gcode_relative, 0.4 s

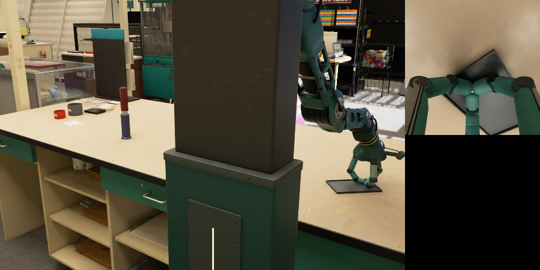R 592 -70 2, 0 0 -100, -91 41 0, 1, tips 0 -9 136, 8 5 137, -7 4 136. Base. Camera -713 -377 543, 77 57 -28, 60 -80 -1

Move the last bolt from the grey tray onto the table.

G91 G1 X-1.5 Y1.1 Z8.0 A0.0 B0.0 C0.0 S0.0
M100 (thumb) 0.0 1.3 -0.7
M100 (index) -1.0 -1.0 -1.9
M100 (middle) 2.1 -1.1 -0.7
